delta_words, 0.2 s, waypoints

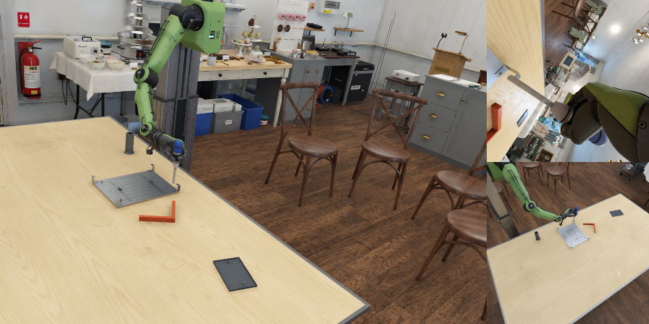R -164 732 1597, 20 11 -97, 98 -1 20, 8, tips 15 36 122, 24 60 124, 7 59 123, -11 44 56. Base. Camera 1657, 6 40 91, 99 -15 0

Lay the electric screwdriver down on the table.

R left 20 up 30 near 10 tipaway 7 ccw 1 tipleft 1 close 8t499520492i497487495m499492496r500499500 B500500500
